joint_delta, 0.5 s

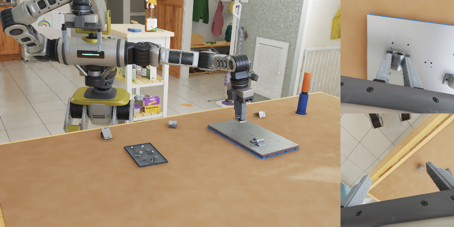R joints 118 7 -70 82 -63 115 -93, 340 18 1053, 0 0 -100, -1 100 0, 110. L joints 72 83 -60 72 75 -102 100, 362 624 822, -8 14 -99, 91 41 -1, 23. Torso joints 233. Base. Camera 1668 319 1285, -94 2 -34, 1 100 4

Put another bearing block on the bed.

L475503493449492540517477 B500500500
